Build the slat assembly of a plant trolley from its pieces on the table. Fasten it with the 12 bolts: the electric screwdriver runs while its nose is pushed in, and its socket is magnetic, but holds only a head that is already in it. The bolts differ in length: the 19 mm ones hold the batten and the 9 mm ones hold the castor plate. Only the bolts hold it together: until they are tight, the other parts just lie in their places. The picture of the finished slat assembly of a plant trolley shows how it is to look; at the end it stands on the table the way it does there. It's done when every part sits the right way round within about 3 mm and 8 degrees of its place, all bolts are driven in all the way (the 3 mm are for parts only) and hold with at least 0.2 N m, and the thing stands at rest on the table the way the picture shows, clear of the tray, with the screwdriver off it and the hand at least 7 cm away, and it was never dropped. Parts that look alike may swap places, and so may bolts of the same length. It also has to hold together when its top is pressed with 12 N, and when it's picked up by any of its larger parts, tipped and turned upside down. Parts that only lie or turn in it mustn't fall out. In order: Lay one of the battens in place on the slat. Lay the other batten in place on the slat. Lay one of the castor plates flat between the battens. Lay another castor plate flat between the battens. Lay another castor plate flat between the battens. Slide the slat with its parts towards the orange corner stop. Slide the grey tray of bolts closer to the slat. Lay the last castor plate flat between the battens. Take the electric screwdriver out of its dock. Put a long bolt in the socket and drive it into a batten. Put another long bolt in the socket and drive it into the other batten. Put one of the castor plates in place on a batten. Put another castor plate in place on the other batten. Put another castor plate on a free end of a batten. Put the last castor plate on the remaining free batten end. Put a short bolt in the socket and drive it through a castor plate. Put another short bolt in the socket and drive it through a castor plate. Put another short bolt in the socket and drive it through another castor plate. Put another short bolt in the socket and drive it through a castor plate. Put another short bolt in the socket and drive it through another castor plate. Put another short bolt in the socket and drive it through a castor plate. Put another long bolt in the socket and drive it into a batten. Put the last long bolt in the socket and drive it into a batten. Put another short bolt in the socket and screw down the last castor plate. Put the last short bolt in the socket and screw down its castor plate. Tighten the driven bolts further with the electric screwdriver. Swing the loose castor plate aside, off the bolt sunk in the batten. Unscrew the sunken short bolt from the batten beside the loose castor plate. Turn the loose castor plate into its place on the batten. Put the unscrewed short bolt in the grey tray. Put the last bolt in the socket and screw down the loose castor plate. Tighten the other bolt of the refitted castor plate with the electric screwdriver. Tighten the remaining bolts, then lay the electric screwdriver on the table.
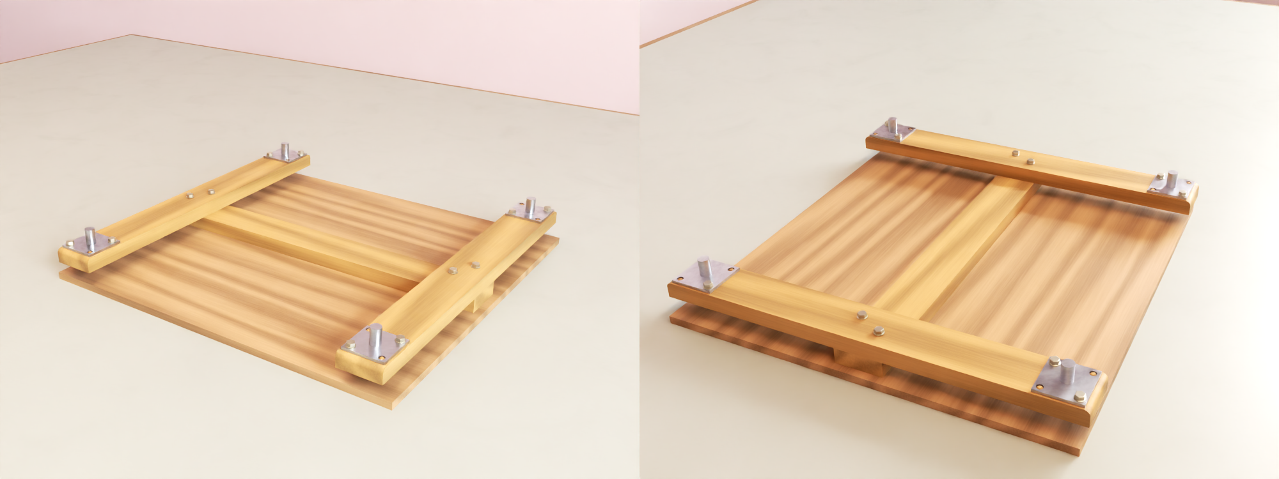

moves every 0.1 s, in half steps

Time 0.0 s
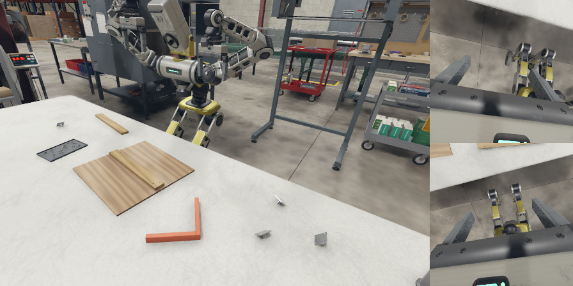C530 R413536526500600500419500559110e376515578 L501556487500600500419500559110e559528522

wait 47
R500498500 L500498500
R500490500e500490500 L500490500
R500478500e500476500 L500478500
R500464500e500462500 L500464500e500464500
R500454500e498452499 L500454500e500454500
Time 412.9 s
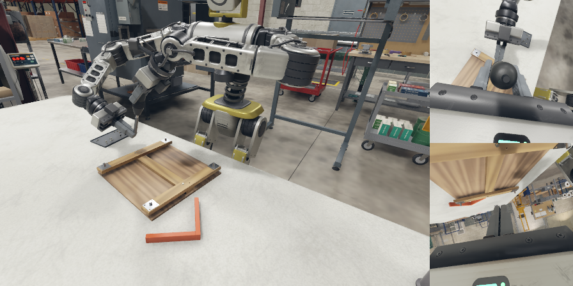C530 R436592421581552473537491593001e398539504 L444557415438572530534490594036e549523382

L500500500504490498500
L500500500499506502500
L500500500499506502500
hold
hold
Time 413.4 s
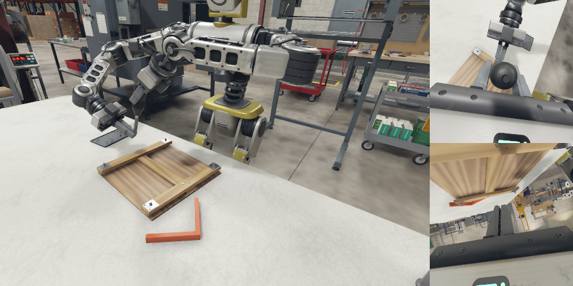C530 R436592421581552473537491593002e398539504 L444557415437572529531489595036e549523382

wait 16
R500500500500500500514
R500500500500500500511
hold
hold
R497500501
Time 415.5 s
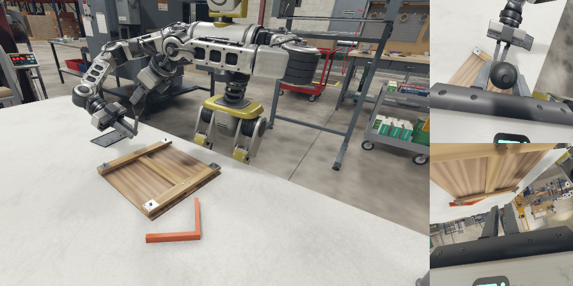C530 R436592421581552473537491593013e398539504 L444557415437572529531489594036e549523382

R493496503
R483492508498500503500 L502496501
R472490518495496509500
R464496527492490516500 L506498499500502500500
R459504536489484526500 L514500500498506499500
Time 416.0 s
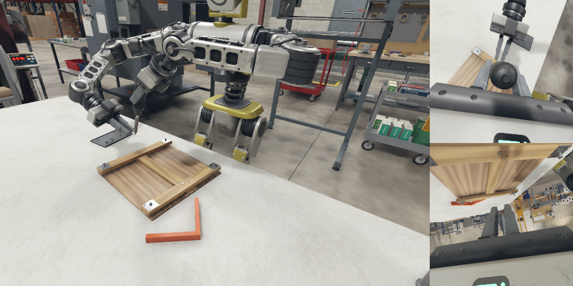C530 R431591425578556474534497594013e396537507 L444557415437572529531489594036e549523382

R453512542486480534503 L531504500495512497500
R452516548483474539500 L550508503492518497500
R451518552482470541494 L568512500490526496500
R451518552484468542500 L583514499490532494500
R450520554485466543500 L590516499488534493500e557496502
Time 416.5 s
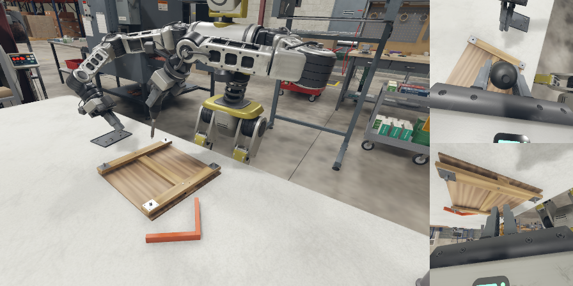C530 R418595437560577480508519598009e394531517 L459560414446577535548494587036e559524382

R450522554488464542500e496476533 L592518500488534493500
R450526554492464540500 L592518500488534493500
R450530551495462539500 L590520499488536493500
R449536553495462539500 L590522499486536492500
R449534553497460538500 L591516497486534492500
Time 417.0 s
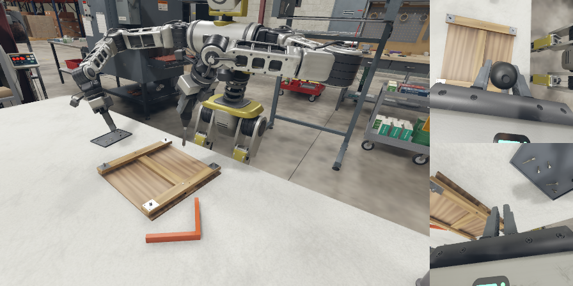C530 R404602451533594489467522592009e394527525 L483565414463584540573500568036e575523384

R449532553500460538500 L592514500489534491500
R450532551504460535500 L590514499489534491500
R454536547504462531500 L582518497488532493500
R461538540505468526500 L568522497491526495500
R469536530505478519500 L549526500493518496500
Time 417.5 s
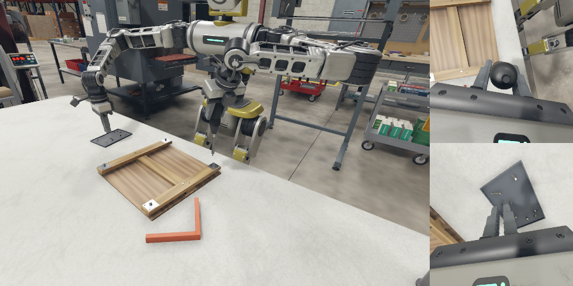C530 R393611463508600498435507576009e394527531 L503569413479590539588500547036e588523388

R481534516503486511500 L528526501497510498500
R490530508501494506500e498502492 L512522500
R497520501 L502516497
R499510497 L499508497498500499500
hold
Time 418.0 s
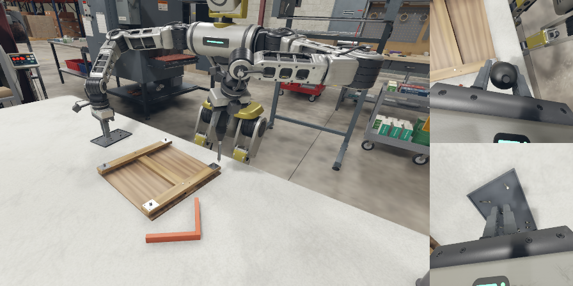C530 R389618466500600500428500570009e394528529 L508575413483591538591500541036e590526389

hold
hold
hold
hold
hold
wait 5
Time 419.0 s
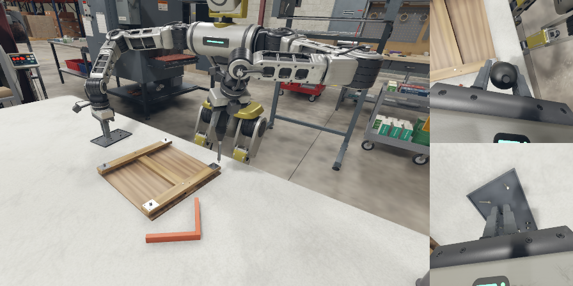C530 R389618466500600500428500570009e394528529 L508575413483591538591500541036e590526389

hold
hold
hold
hold
hold
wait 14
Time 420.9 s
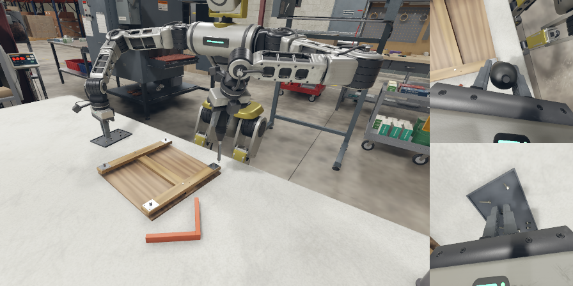C530 R389618466500600500428500570009e394528529 L508575413483591538591500541036e590526389

hold
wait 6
L500500500
R499506502500502500500 L498508499e498496499
R499514502500506500500 L498516499
R500516500 L498514499502500501500
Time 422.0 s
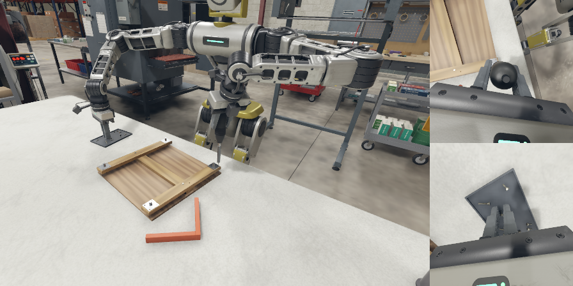C530 R389620467500600500430500572009e394529529 L508578413483591538591500541036e589525389

R502510501 L499510497
R500506500 L499504497
L500504500
R500504500 L500502504
L500502504
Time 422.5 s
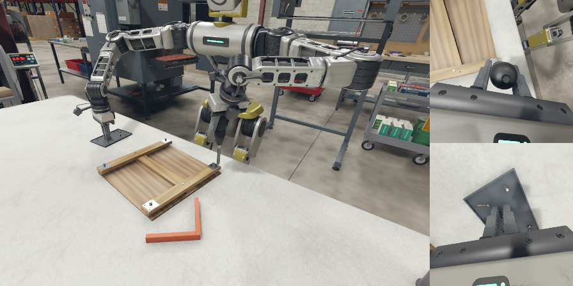C530 R389622467500600500430500572009e394530528 L508579413483591538591500541036e589526389

L500502500
L500502496
L501502498
L502502504
L500502504
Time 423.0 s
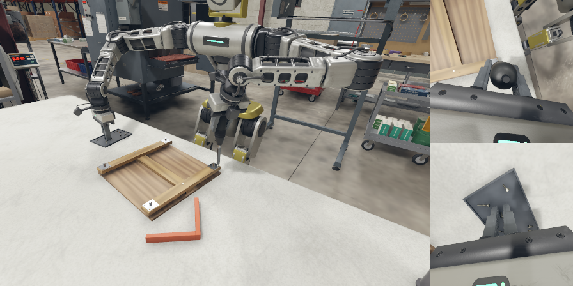C530 R389622467500600500430500572009e394530528 L508579413482591538591501541036e590526389

L496502500
L499502497
L504502498
L503502499500500500500
L500504500
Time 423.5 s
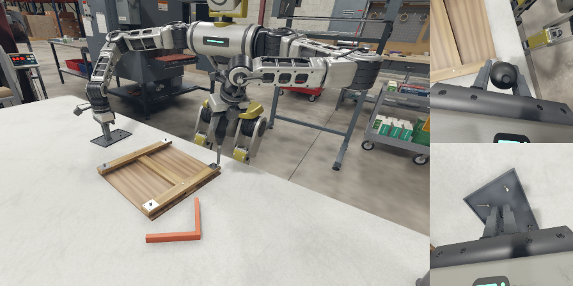C530 R389622467500600500430500572009e394530528 L508579413482591539591500541036e590526389

L497504501
hold
hold
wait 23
L502500501
L502496501
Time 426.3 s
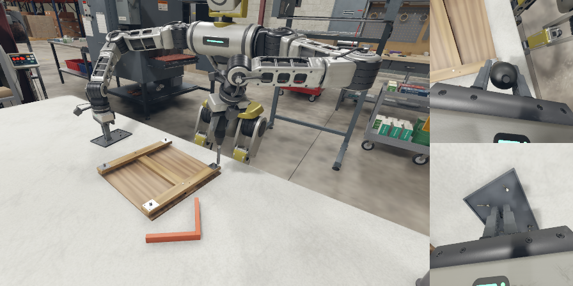C530 R389622467500600500430500572009e394530528 L508579413483591538591500541036e589526389

L500498500
L498500499
L498502499
L499502497
L500500500
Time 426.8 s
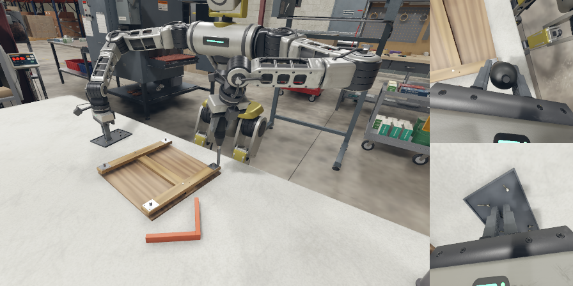C530 R389622467500600500430500572009e394530528 L508580413483591539591499541036e589527389

L502498504
L501498503
L496498500
L498498496
L504498498
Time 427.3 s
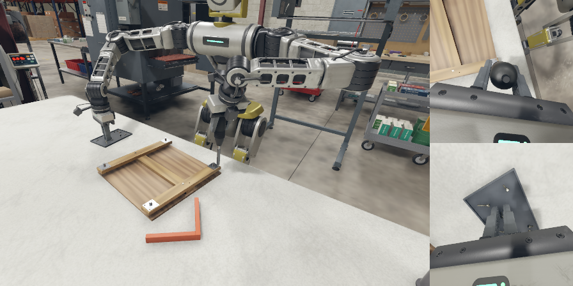C530 R389622467500600500430500572009e394530528 L508580413484591539591499541036e588527389

L504498500
L500498504
L496498502
L498500499
hold
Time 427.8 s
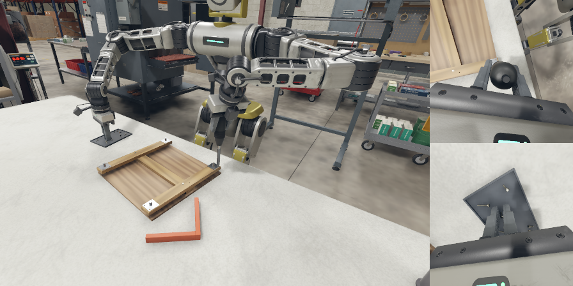C530 R389622467500600500430500572009e394530528 L508580413483591538591500541036e589527389

hold
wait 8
L500502500
R500502500 L500504500
L500506500
R500502500500500500491 L500510500
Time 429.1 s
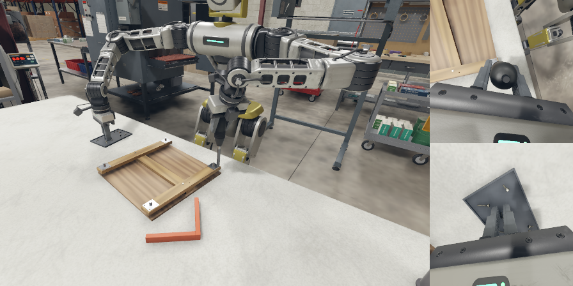C530 R389622467500600500430500572009e394530528 L508580413483591538591500541036e589527389

R500502500 L500510500
L500510500
L500510500
L500508500
hold
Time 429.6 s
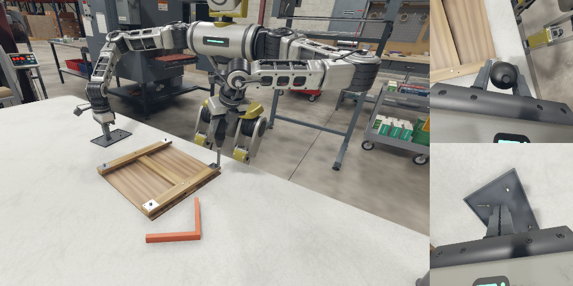C530 R389622467500600500430500572002e394530528 L508581413483591539591499541036e589527389

L500508500
hold
L499508502
hold
L499508502
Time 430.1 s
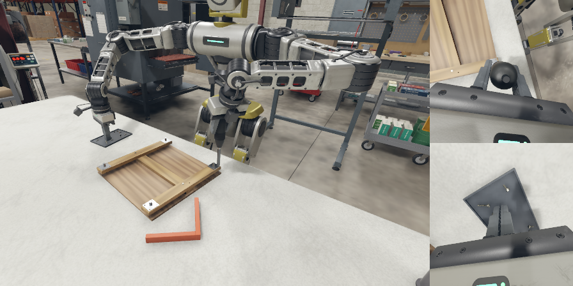C530 R389622467500600500430500572002e394530528 L508581413483591538591499541036e589527389

hold
L500508500
hold
L500508500
hold
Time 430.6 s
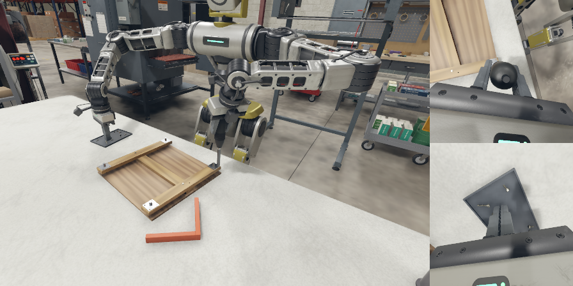C530 R389622467500600500430500572002e394530528 L508582413483591538591500541036e589527389

hold
L500508500
hold
hold
hold
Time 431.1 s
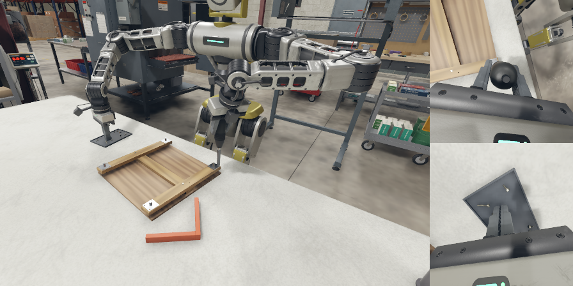C530 R389622467500600500430500572002e394530528 L508582413483591538591500541036e589527389

L500508500
hold
hold
L499510502
hold
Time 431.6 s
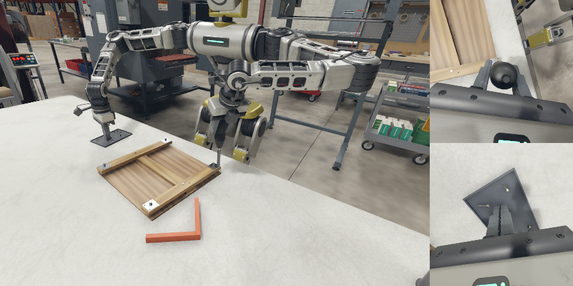C530 R389622467500600500430500572002e394530528 L508582413483591538591500541036e589527389

hold
hold
hold
hold
hold
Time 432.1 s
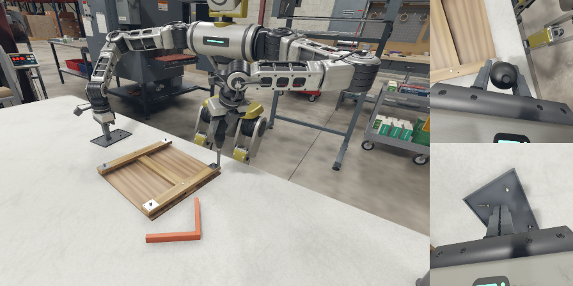C530 R389622467500600500430500572002e394530528 L508582413483591538591499541036e589528389

L500508500
hold
hold
L499508502
hold
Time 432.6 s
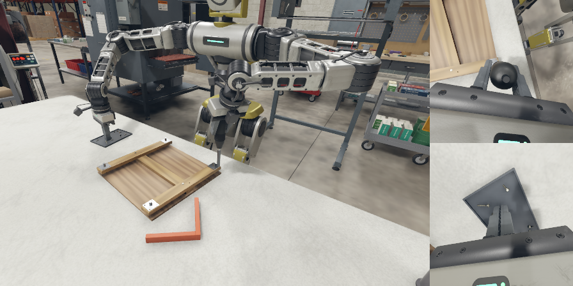C530 R389622467500600500430500572002e394530528 L508582413483591538591499542036e589528389

L499510502
hold
hold
hold
hold
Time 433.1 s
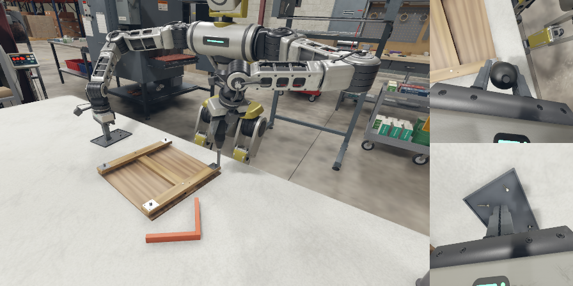C530 R389622467500600500430500572002e394530528 L508582413483591538591499541036e589528389

hold
L499512502
L500512500
hold
hold
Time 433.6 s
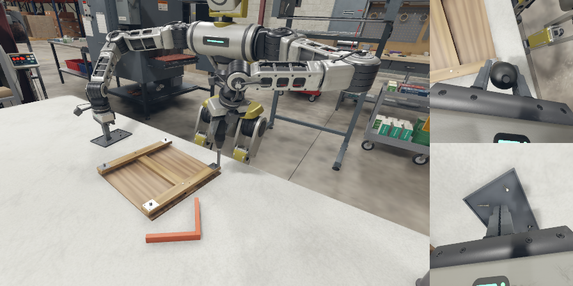C530 R389622467500600500430500572002e394530528 L508582413483591538591499541036e589528389

hold
hold
hold
hold
hold
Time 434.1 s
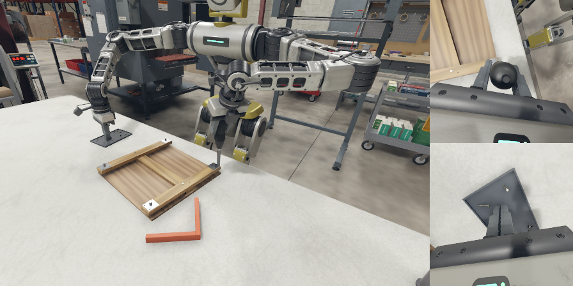C530 R389622467500600500430500572002e394530528 L508582413483591538591499541036e589528389

hold
hold
hold
hold
hold
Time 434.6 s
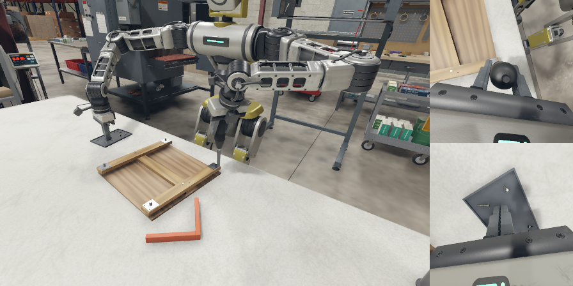C530 R389622467500600500430500572002e394530528 L508582413483591538591499541036e589528389

hold
hold
hold
hold
hold
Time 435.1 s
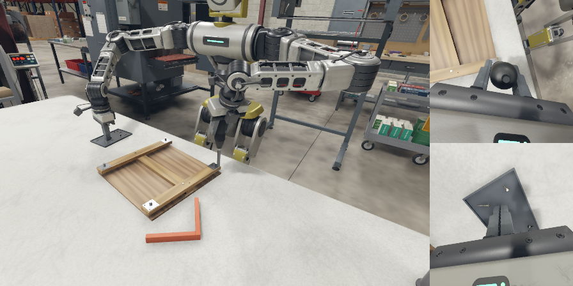C530 R389622467500600500430500572002e394530528 L508582413483591538591499541036e589528389

hold
hold
hold
hold
hold
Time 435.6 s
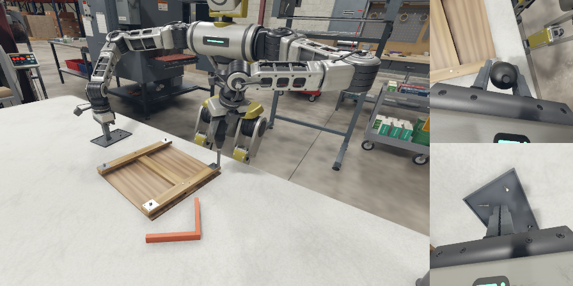C530 R389622467500600500430500572002e394530528 L508582413483591538591499541036e589528389

hold
L500510500
L500502500
L503496499501500503500
L514496497503500511500
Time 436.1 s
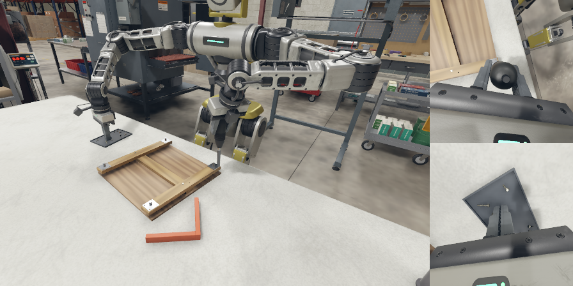C530 R389622467500600500430500572002e394530528 L508582413483591539591500541036e589527389

L523500493506500520500
L532502489511500528500
L539504486513500532500
L539508486514500534500
L534508486512500531500
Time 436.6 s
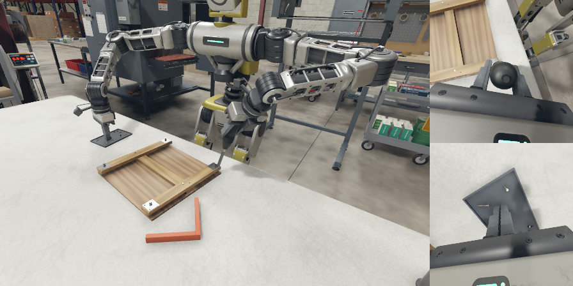C530 R389622467500600500430500572002e394530528 L516582410463581546589517542036e607525401

L522504490508502521500
L510498495504502512500
L504490498
R500500500 L500482500
R500494500 L498470499
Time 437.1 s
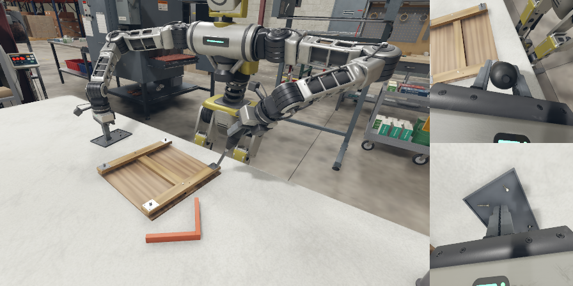C530 R389622467500600500430500572002e394530528 L520581408452572550586527543036e611523405

R501482498 L493458500
R503468495499504497500 L482454503500502500500
R511460490497510493500 L465456504500504500500
R524458477497518486500 L441464504500508500500
R537460467498524477500 L423470507498510499500e432514442
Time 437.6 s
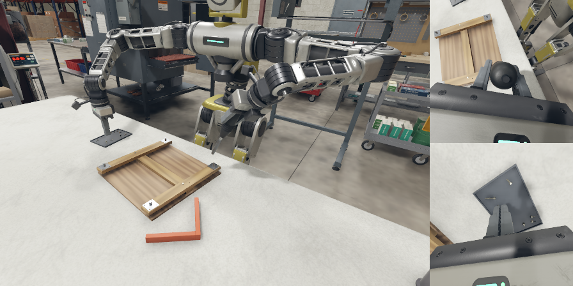C530 R392614464505600498436505576002e394527530 L513570409454572551588527540036e607524400

R547466454496534469500 L411474511498512499500
R553474448496540465500 L407474510498510499500
R557476446498542461500e499504471 L407476510497510501500
R558476444501540461500 L408478509497512501500
R558476444503540462500 L406478508500512500500
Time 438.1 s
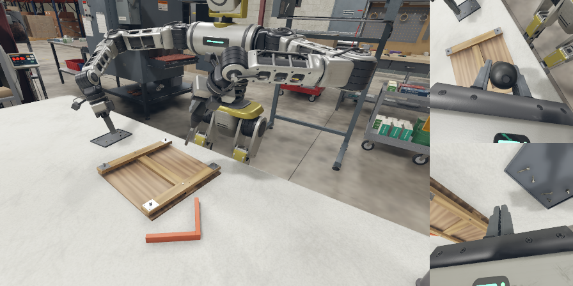C530 R406606451534593490470521593002e393529523 L488564412461574555592527529036e582526386

R560478445506540459500 L406476508500512500500
R557478446507538458500 L406476508497512501500
R555482445510536457500 L405476509497510501500e391486489
R555486445513534456500e507522462 L405476509498510499500
R557488446515532457500 L409478507498512499500
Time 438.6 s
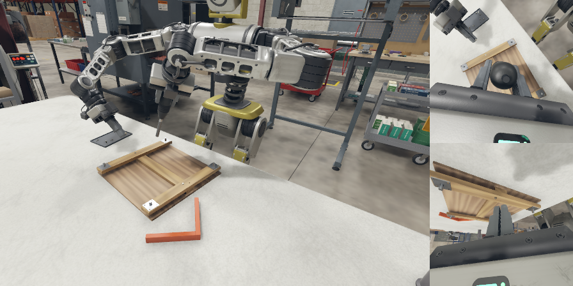C530 R421601436562576480512516598002e395534514 L463558414468575558595526519036e552525382

R554486447517530457500 L418480503497510501500
R550486449516528458500 L432482503499508502500
R545480455515522465500 L453488504
R537476467511516474500 L472492504500502500500
R525476478508510484500 L487494502
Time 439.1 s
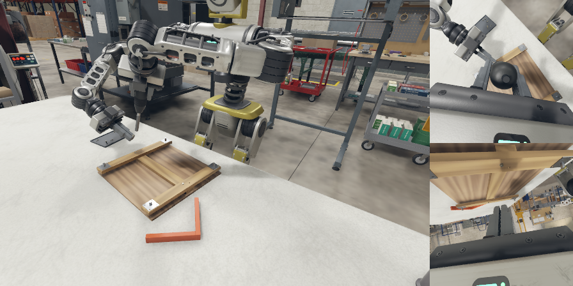C530 R433596423579555473535494593002e398541505 L447555415472576559596525512036e534523385

R517476487
R509480494502502497500
R504488498
R500494500500500500500
hold
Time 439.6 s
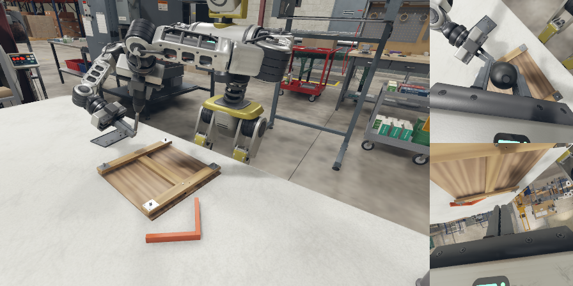C530 R436592421581552472537491592002e398540504 L446555416472576559596526512036e533523386

hold
hold
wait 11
L500500500500502500500
L499504497502502501500
L497508498503502502500
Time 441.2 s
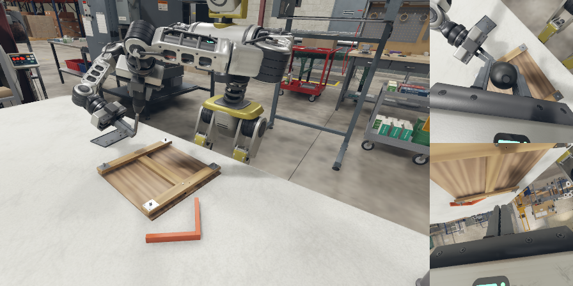C530 R436592421581552472537491592002e398540505 L446555415473576559596526511036e533523386

L496508500
L497506501503496499500
L498502499504488498500e508496498
L498502499508476495500
L500502500510462492500
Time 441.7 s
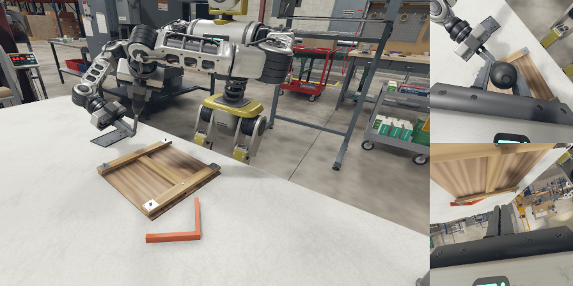C530 R436592422581553472537491592002e398538504 L446557415467573560594522524036e534523385

L499504502514454490500
L496498500514450490500e537494490
L496498500514450490500
L497498498515450491500
L498500496515450491500e530486493
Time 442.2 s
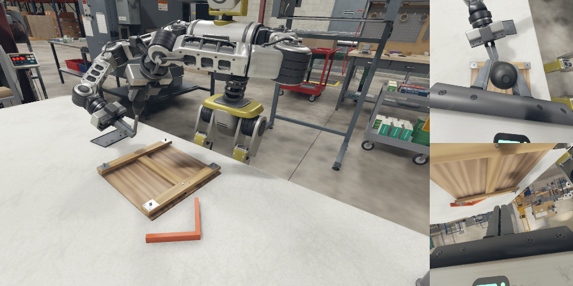C530 R436592421580553472537491592002e398539504 L445556415449570550575508566036e544523383

Re498504499 L497502498515450491500
L497500498515450491500
L497496498514452490500
L499502497514452490500
L498500496515450491500
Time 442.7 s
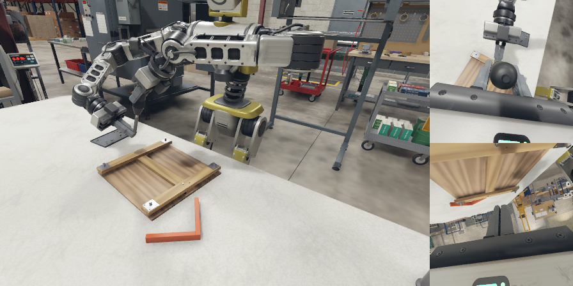C530 R436592421581552472537491592001e398539504 L444557414437570533539491592036e550516382

L499500497511462493500
L498500499504488498500
R500500500 L497502501499506502500
hold
hold
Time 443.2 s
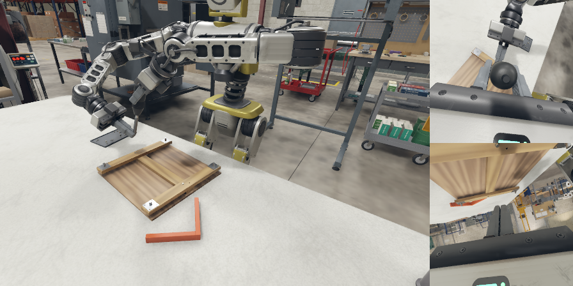C530 R436592421581552472537491592001e398539504 L444557414436570530531488594036e550514382

hold
hold
hold
hold
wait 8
L499498502499500502500
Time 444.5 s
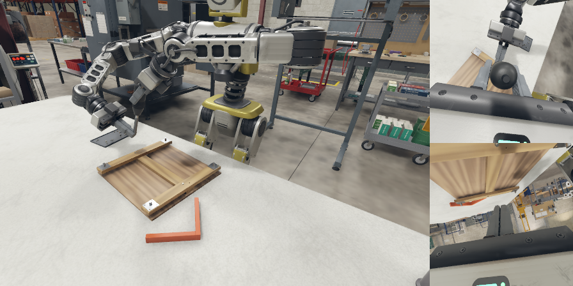C530 R436592421581552472537491592001e398539504 L444557414436571530531488594036e550514382

hold
hold
hold
R500502500500500500514
R500502500500500500512
